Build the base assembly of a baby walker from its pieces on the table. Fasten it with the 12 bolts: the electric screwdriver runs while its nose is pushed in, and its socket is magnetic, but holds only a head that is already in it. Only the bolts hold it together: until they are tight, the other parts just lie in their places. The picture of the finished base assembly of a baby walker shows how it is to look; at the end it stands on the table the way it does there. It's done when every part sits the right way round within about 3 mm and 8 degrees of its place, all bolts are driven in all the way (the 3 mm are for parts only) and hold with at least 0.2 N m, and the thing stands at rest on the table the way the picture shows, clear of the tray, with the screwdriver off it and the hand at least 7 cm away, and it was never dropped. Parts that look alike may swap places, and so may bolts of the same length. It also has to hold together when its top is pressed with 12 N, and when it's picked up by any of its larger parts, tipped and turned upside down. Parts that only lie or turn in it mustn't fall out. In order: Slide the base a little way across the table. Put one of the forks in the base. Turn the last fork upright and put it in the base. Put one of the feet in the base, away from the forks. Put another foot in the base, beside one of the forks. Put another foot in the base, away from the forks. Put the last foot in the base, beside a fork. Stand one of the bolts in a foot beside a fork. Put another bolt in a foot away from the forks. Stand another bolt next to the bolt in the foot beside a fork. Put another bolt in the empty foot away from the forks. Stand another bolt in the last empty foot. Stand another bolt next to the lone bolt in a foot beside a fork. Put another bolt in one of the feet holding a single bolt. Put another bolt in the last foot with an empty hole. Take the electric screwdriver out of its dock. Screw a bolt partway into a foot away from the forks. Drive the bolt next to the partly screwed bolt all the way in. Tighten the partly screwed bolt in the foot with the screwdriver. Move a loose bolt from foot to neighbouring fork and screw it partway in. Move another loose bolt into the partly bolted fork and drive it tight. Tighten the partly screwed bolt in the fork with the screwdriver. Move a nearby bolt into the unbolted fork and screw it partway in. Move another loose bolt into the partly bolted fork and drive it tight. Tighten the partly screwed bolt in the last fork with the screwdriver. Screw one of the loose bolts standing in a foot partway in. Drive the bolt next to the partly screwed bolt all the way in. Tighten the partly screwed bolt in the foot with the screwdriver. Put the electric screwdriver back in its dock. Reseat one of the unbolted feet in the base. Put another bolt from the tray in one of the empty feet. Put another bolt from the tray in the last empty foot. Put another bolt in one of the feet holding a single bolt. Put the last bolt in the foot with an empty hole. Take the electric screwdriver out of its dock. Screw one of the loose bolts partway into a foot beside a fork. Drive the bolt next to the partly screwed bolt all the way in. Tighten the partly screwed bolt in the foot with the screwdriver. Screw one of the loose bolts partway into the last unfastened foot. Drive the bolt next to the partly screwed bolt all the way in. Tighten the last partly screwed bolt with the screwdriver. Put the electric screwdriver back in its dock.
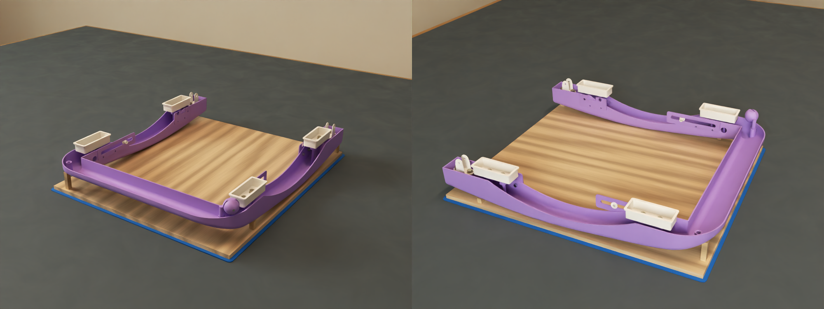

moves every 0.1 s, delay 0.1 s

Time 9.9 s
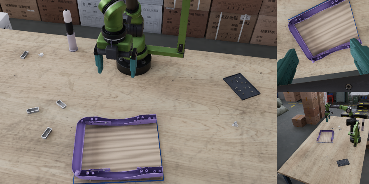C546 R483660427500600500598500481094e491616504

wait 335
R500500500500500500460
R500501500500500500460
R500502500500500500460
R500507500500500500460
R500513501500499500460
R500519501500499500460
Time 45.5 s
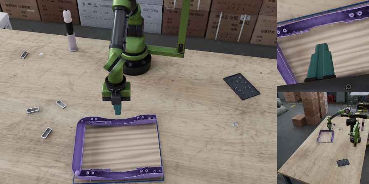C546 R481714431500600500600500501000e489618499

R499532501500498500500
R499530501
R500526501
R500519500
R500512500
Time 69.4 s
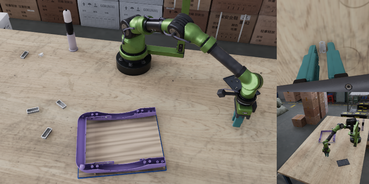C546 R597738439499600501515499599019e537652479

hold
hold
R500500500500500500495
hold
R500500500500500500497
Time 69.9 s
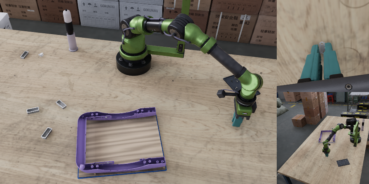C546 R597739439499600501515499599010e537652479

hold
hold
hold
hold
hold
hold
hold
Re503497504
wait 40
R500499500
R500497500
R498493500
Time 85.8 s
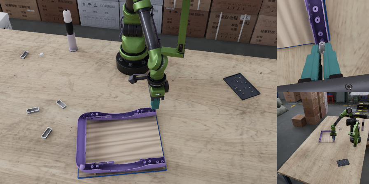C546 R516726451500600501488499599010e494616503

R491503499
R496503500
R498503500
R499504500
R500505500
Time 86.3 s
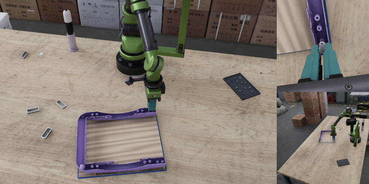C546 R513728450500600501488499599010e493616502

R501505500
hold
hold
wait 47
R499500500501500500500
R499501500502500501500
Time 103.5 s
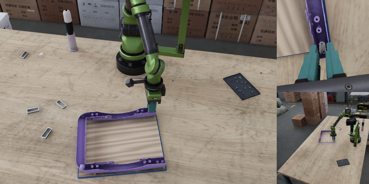C546 R513730450498600503488497599016e494617500

R497489499500501500518
R491481497500503500500
R481477496500507500500
R469480495500511500500
R460486495500514500500
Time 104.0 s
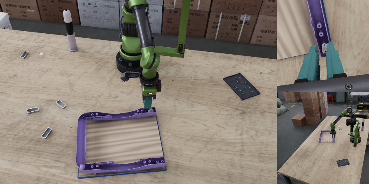C546 R507722449498600503496497600024e492615505

R454493497500517499500
R450499499500518499500
R448501501500518500500
R448501504500518500500
R449500507499518500500
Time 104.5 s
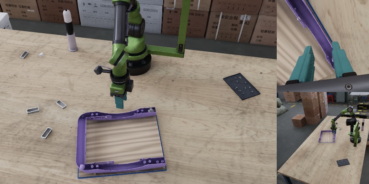C546 R481719448500600503528497596034e487614508

R450500510499518500500
R451500513500518500500
R452500515500518500500
R452500517500518501500
R453500519500518501500
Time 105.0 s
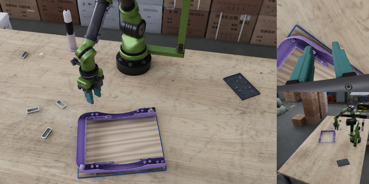C546 R454719455502600502558498581034e481614510

R454500522499518500500
R455500524499518500500
R455501527500518500500
R456501529500518500500
R458501530500518500500
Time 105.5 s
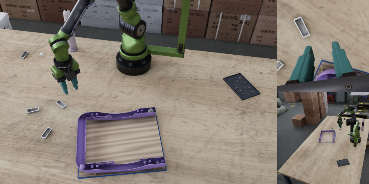C546 R429719468502600500582498557034e474616511

R460500532499518500500
R461500534499517501500
R463499536500517501500
R465499537500518500500
R467499539500518500500
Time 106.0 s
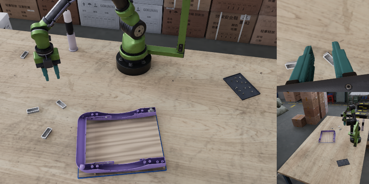C546 R408719487502600498596498526034e466618514

R469499540500518501500
R472500542500518501500
R473500544499518500500
R475501545499518500500e486507503
R478500545500518501500e487508498
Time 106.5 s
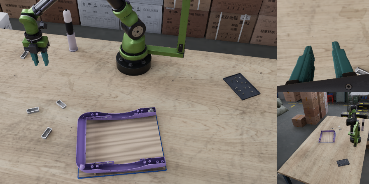C546 R392719510501600496600499492034e458620518

R480501546500518501500e486509497
R481504548500518500500e482513497
R483509548500518500500e478517495
R486516548500518501500e475521493
R489522544500516501500e474524493
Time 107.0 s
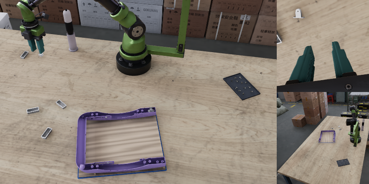C546 R381722536499600496591499459034e448627516

R492526537500513501500e474526495
R495526528500510501500e478525495
R497522518500506501500e484521494
R499516508
R500509502501501500500e495509494
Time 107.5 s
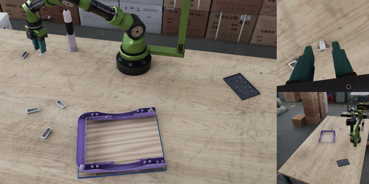C546 R378734551497600496582500442034e436640513

R500504500
hold
hold
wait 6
R500502500500499500500
R501506500501498501500
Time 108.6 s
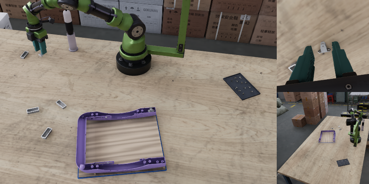C546 R378736551497600497581500442034e435642512

R501510500502499501500
R501511500502499500500
R500509500
hold
R500501500500500500497
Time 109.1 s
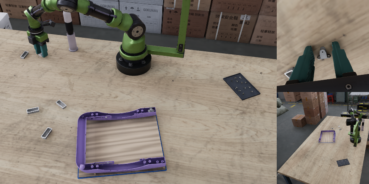C546 R379741551497600499583502444034e434644511

hold
hold
hold
hold
R500500500500500500497
hold
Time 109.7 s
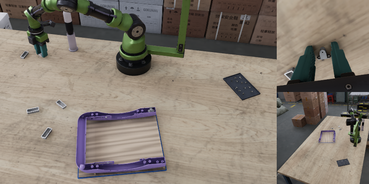C546 R379741551497600499583502444028e434644511

R500500500500500500497
hold
R500500500500500500497
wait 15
R500499500
R500497500
R500494499
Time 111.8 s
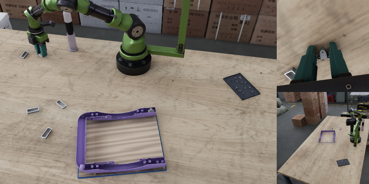C546 R379741552497600499583502444025e434644511

R502485494501502500500
R504476488502503499500
R507472478503506497500
R511471468505509496500
R515478459506511495500e524497466
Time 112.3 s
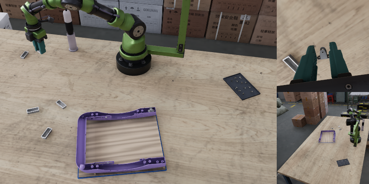C546 R381730544500600503579502438025e439639506

R517487455506512494500
R518495453506513493500
R518499452506513492500
R520501452506513492500
R521500453505513492500e514513475
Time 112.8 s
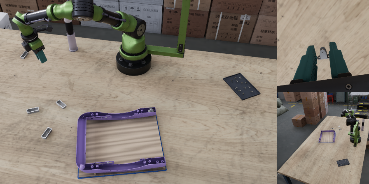C546 R390725519513598513562502422025e451640489

R522500455505513492500
R523500455504513492500
R524500456504513492500
R524500456504513491500
R525501456503513491500e507511488
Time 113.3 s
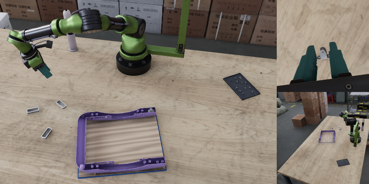C546 R403724494531594516542502409025e458646478

R527501456502513491500
R528500456502513491500
R528500457502513491500
R529501458501513491500
R530500459500513491500e508507492
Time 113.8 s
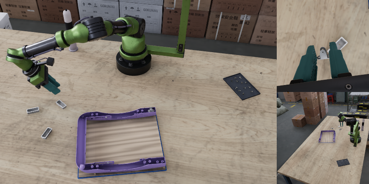C546 R417725471550586510518501402025e462651473

R531500460500514490500
R532500461500514490500
R532500462500513491500
R533499462499513491500
R534499463498513491500e518507490
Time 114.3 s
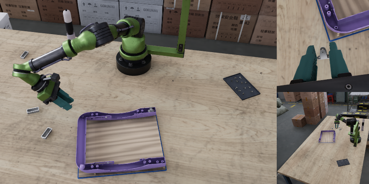C546 R434725449565576496493501400025e467654469

R534499464498513491500
R535500464498513491500
R535500464497513491500
R536500466497514491500e524503494
R538500467497514491500
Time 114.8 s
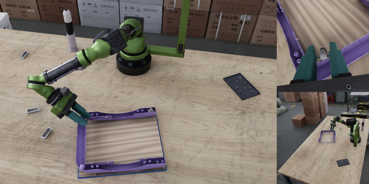C546 R453724429573564476469500405025e479657463

R539500467496513491500
R539501468496513492500
R539502469495513492500
R540504470495513492500e538511498
R535510475496511494500
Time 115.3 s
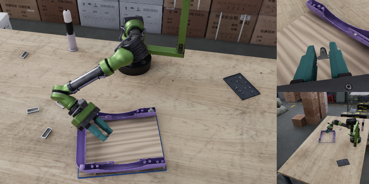C546 R475725411574549453447500415025e497662460

R529515480496509495500
R519518487497507497500
R511518493498504498500
R505513497
R502506499
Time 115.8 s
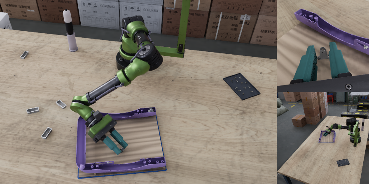C546 R486733403570542442436500423025e510670459

R500502500
hold
hold
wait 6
R500501500
R500502500
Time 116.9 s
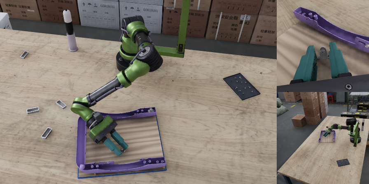C546 R486734403570542442436500423025e510672459

R500504500
R500505499
R500505499e502507499
R501504500
R501503500
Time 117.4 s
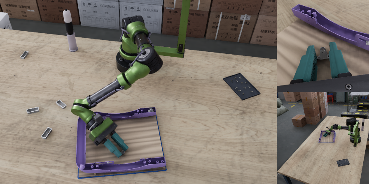C546 R486737403570542442436500423025e510674458

hold
R500500500
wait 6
R500500500500500500508
hold
hold
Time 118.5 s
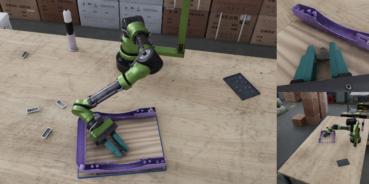C546 R487737403570542442436500423025e510674458

hold
hold
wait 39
R500498500
R500494500500500500495
R500489500501498501500
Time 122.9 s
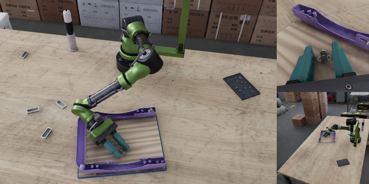C546 R486736403570542442436500423033e510674458

R499484501503495503500
R499486501505489506495
R499492500506483510500
R499497500507479514495
R499499501507477516500
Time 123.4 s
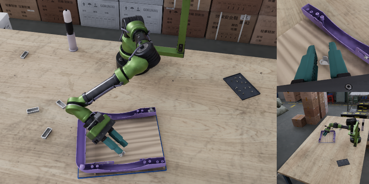C546 R486730403574554460453500412018e508669459

R499500501506475518500e494502499
R499500501504474519500
R499501501502475519500
R499500501501475519500
R500500501499475519500
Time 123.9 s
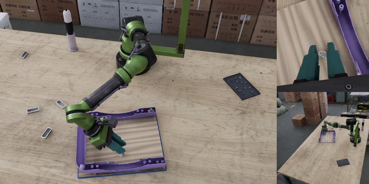C546 R486730404560580498498499400018e505668459

R499500500497475519500
R499500500495475518500e519500504
R500500501494474518500
R500500501492474517500
R499500500490475516500
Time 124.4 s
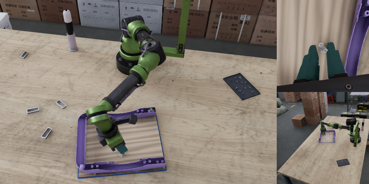C546 R485730404525596512546500411018e513667461

R499500500490478514500
R499500501491481511500e529499513
R499501501493486508500
R500505500496491505500
R500507500498496502500
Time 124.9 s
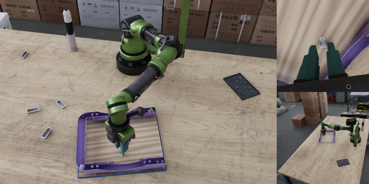C546 R485731404501600501574500432018e528665467

R500507501499499501500
R500504500
R500502500500500500500
hold
hold
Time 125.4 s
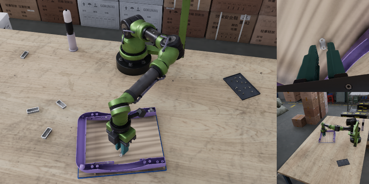C546 R485733404500600500575500434018e530667468

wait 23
R500502500
R500506500499499499500
R500509500
R500509500
R500507500
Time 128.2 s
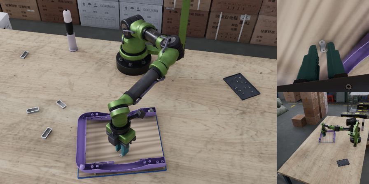C546 R485736404501600499576498435018e530667467

hold
R500501500500500500495
hold
hold
hold
R500499500500500500495
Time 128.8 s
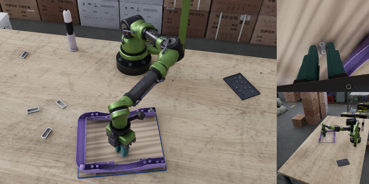C546 R485737404501600499576498435016e530668467

R500499500500500500496
R500500500500500500497
hold
R500500500500500500497
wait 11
R500498500
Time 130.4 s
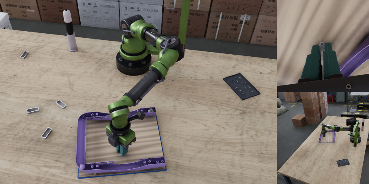C546 R485737404501600499576499435010e530668467

R501495500
R502487499500501500500
R505479497500503500500
R510473495500507500500
R515472494500511500500
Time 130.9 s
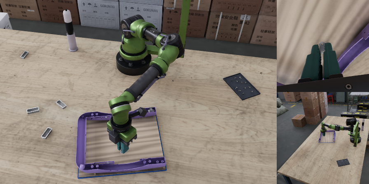C546 R486730404501600499573498432010e530665468

R519478492501514500500
R522486490501516500500e505506501
R524493490500517500500
R524498490500518500500
R524500490501518500500
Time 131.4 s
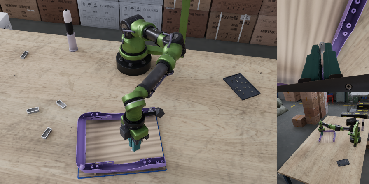C546 R498721399501600499551499414010e532665469

R524500490501517500500
R523499489500517500500
R523500489500517500500
R521502491500515500500
R517504493500513500500
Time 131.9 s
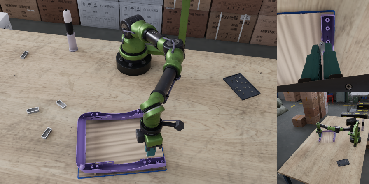C546 R511721393500600501521501402010e532670468

R511507495500509500500e501511498
R506511497500505500500
R503510499
R501506500
R500503500
